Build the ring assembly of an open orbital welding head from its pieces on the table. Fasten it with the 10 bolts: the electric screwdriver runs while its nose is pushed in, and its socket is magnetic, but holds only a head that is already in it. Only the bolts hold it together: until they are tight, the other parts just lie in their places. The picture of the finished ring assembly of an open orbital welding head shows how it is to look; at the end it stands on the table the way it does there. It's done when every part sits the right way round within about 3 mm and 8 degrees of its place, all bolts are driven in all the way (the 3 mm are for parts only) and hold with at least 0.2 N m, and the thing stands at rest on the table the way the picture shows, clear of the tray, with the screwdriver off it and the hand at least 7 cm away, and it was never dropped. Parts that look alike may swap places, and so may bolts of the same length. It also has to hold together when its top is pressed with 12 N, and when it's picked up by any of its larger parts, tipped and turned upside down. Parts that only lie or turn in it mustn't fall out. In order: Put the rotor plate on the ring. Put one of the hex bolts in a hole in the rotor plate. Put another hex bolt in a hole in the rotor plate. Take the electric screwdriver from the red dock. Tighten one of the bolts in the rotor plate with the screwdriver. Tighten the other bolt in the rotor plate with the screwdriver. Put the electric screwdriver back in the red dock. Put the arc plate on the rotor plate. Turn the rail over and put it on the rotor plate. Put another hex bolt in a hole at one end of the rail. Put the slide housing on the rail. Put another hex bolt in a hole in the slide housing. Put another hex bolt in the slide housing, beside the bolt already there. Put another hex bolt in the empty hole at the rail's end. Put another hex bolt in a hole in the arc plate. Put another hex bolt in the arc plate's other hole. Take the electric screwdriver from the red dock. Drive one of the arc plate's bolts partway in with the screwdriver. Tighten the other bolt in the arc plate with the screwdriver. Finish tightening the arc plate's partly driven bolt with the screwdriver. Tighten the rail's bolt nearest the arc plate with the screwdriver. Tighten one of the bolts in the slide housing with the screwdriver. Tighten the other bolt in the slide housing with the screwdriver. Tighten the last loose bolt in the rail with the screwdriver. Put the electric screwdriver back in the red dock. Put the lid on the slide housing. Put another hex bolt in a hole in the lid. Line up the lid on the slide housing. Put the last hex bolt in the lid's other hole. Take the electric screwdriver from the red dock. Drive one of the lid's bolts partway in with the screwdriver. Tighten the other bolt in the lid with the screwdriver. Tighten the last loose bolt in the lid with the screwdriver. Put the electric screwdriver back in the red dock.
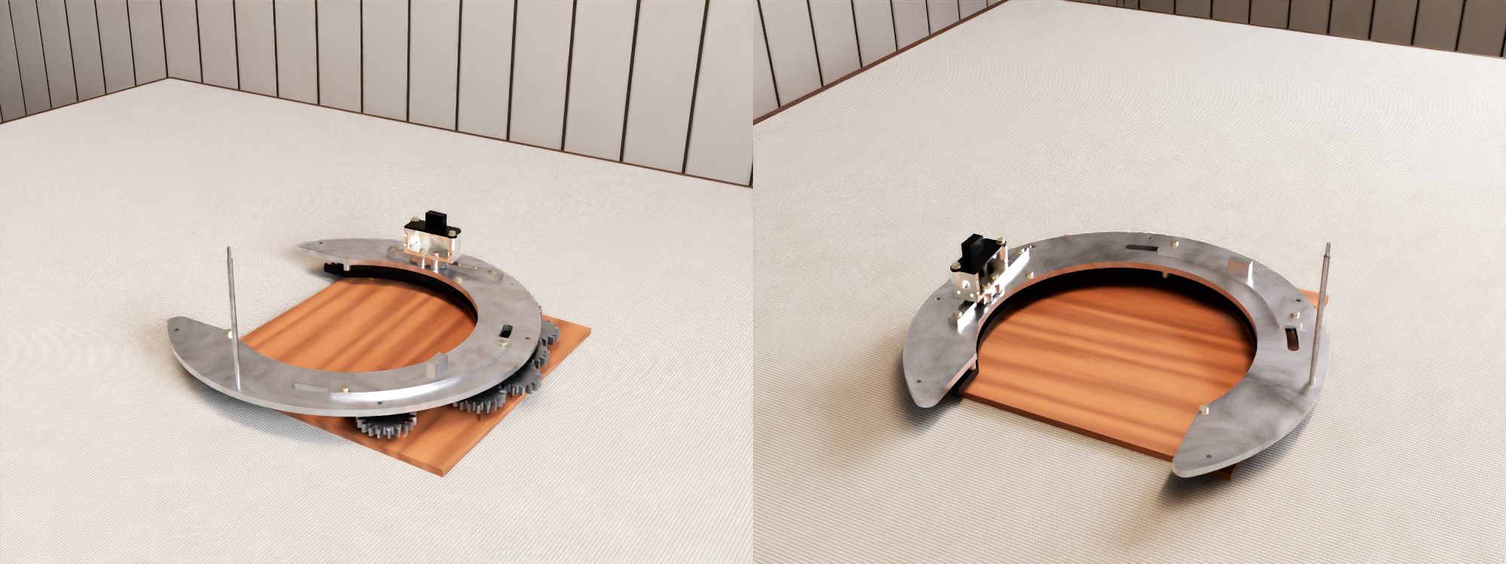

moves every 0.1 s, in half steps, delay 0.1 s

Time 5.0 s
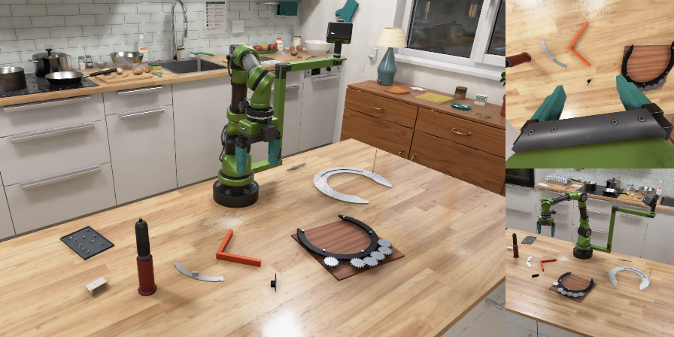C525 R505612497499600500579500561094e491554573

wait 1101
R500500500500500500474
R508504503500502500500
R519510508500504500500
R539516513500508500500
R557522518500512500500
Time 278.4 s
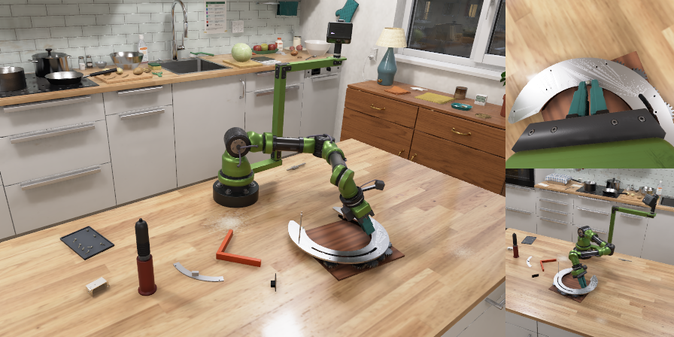C525 R595676524550586513530497405010e566634595

hold
hold
hold
hold
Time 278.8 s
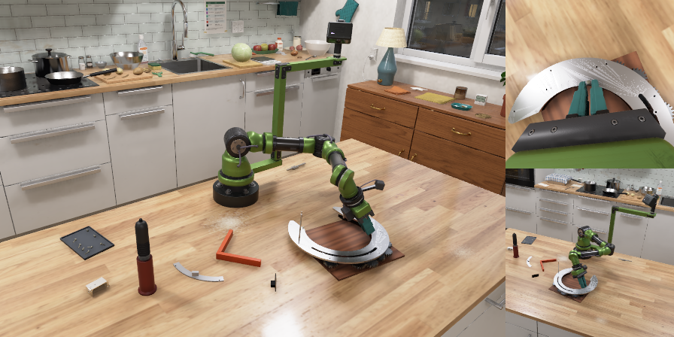C525 R595676525550586513530497405010e566634595

hold
hold
hold
hold
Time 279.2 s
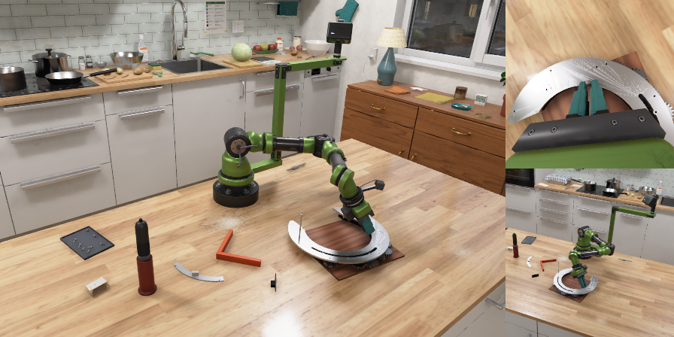C525 R595676525550586513530497405010e566634595

hold
hold
hold
hold
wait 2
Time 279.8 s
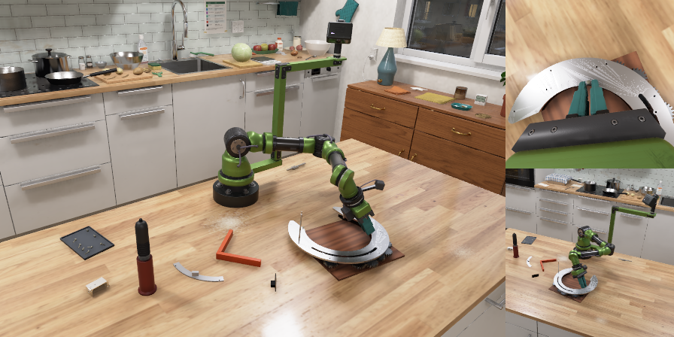C525 R595676525550586513530497405010e566634595

hold
hold
hold
hold
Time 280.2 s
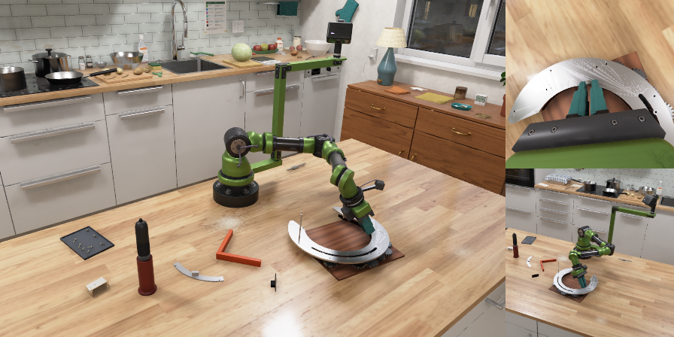C525 R595676525550586513530497405010e566634595

hold
hold
hold
hold
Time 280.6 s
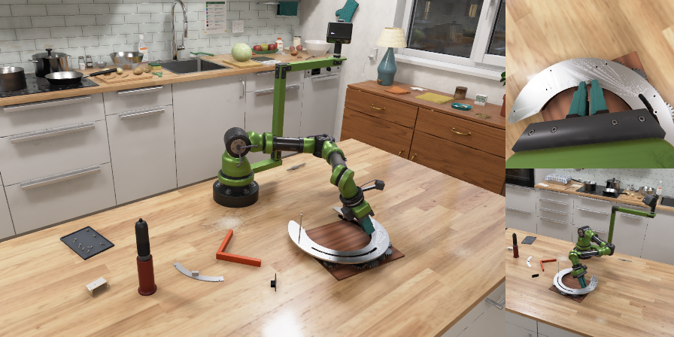C525 R595676525550586513530497405010e566634595

hold
hold
hold
hold
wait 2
